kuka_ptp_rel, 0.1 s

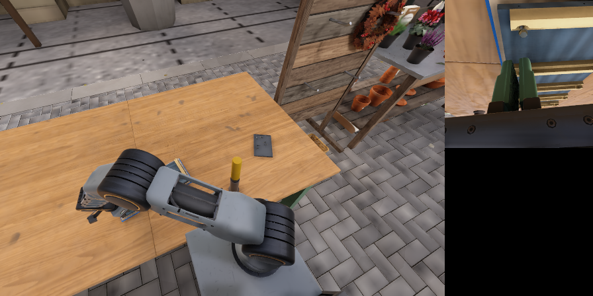R joints -54 58 81 -21 54 138, 396 372 45, 13 -32 -94, 93 37 1, 6. Torso joints 514. Base. Camera 9 138 773, 56 -23 -79, -38 -92 0

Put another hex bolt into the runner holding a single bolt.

GRIP(0.0)
